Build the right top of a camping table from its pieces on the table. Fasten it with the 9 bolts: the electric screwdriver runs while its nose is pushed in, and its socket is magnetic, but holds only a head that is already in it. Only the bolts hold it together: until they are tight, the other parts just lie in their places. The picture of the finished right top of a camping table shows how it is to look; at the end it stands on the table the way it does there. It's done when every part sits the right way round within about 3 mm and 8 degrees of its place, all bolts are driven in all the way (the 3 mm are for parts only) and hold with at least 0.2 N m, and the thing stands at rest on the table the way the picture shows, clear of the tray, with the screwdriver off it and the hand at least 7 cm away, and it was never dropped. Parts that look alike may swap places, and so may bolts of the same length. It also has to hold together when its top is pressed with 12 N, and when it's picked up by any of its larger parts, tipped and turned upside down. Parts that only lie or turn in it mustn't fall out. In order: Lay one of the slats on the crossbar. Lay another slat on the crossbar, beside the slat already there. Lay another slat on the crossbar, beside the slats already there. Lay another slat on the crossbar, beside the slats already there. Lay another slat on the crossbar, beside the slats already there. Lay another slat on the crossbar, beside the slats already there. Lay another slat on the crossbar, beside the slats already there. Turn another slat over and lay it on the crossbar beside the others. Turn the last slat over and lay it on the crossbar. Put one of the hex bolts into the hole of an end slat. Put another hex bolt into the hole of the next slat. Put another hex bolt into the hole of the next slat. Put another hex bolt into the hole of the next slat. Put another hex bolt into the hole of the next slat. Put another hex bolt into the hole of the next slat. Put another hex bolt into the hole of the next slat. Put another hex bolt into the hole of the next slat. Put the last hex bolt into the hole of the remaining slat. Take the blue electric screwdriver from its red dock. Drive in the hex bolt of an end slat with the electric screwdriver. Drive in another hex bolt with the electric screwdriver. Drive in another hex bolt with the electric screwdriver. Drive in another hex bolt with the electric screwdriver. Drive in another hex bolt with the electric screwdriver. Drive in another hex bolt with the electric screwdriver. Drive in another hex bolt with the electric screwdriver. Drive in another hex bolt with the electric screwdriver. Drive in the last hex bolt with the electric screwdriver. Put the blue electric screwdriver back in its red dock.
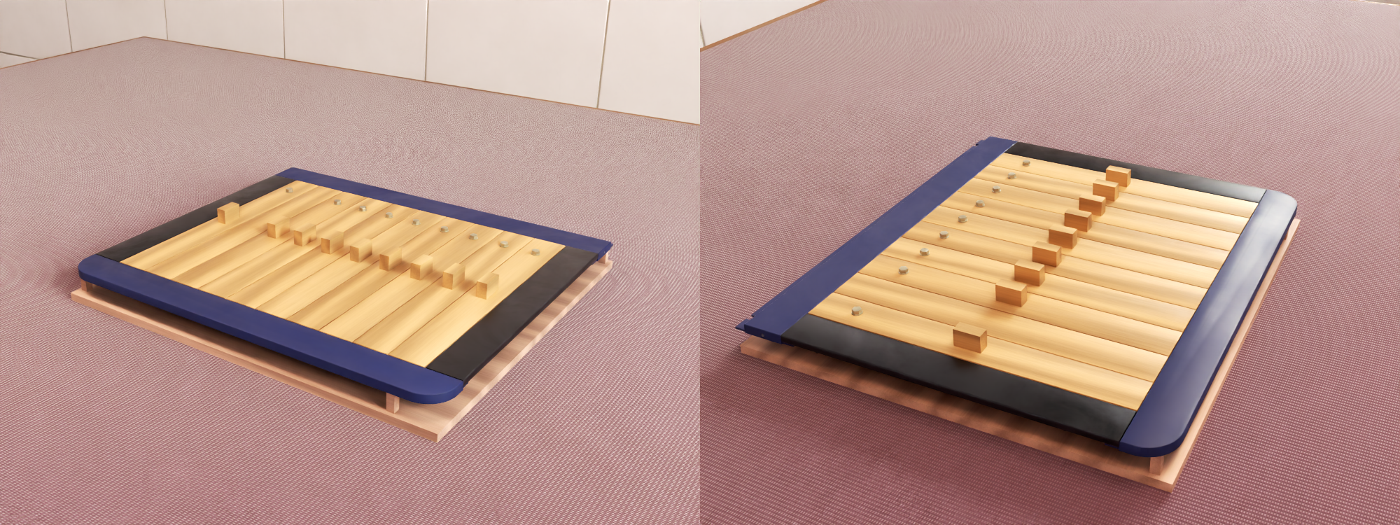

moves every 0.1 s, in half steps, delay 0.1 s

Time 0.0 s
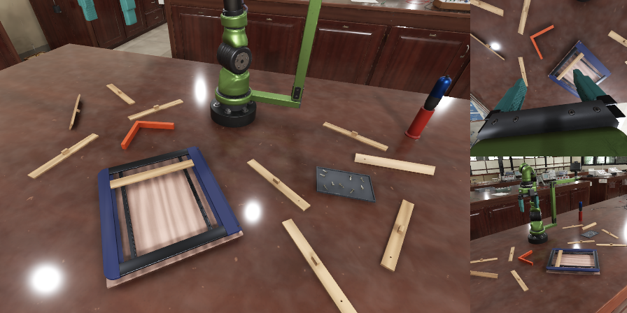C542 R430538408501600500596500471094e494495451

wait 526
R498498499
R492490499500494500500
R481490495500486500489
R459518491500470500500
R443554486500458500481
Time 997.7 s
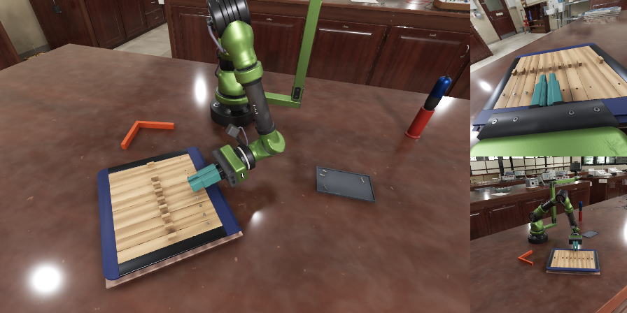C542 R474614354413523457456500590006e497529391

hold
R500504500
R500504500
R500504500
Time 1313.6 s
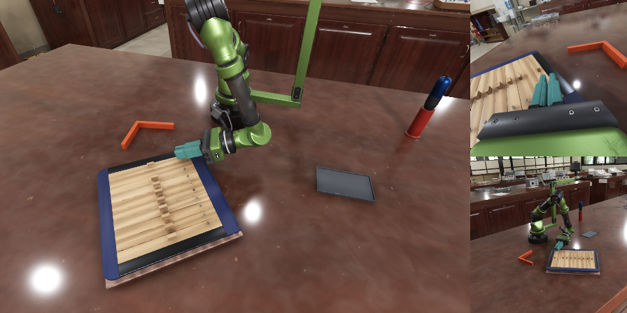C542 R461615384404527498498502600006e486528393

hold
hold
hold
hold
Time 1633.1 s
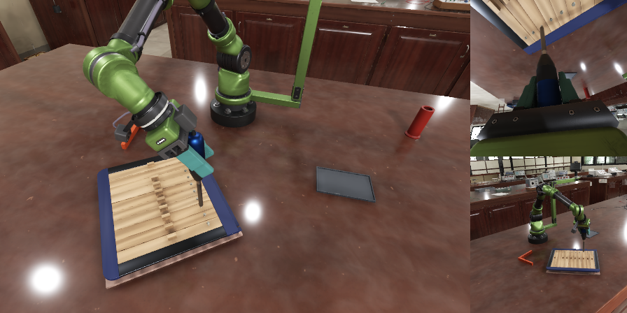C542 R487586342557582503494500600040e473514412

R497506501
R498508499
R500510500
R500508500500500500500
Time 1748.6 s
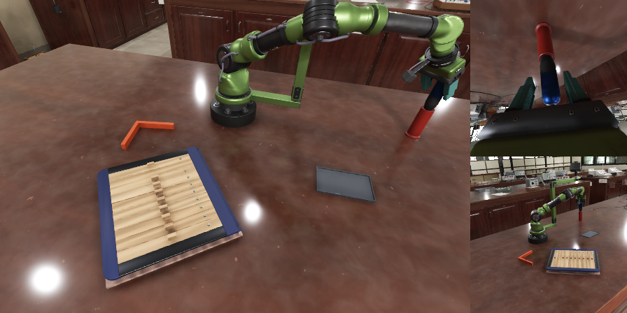C542 R653585426553582523459500591058e547534407

R442476477
R458484480
R476490489
hold
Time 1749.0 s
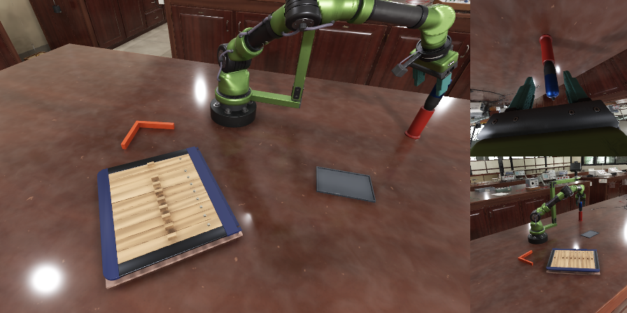C542 R643580421553582523459500591058e536528402

hold
hold
hold
hold
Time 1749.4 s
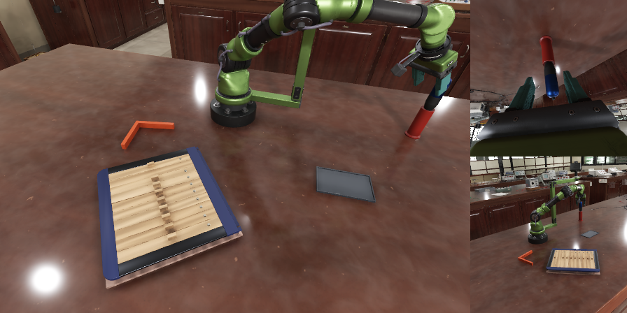C542 R642579421553582523459500591058e535527402

hold
hold
hold
hold
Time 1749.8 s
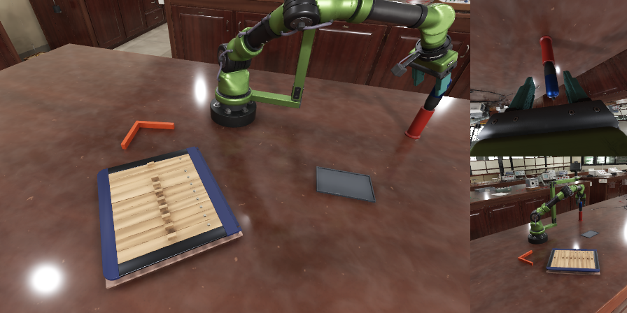C542 R642580421553582523459500591058e535527402

done
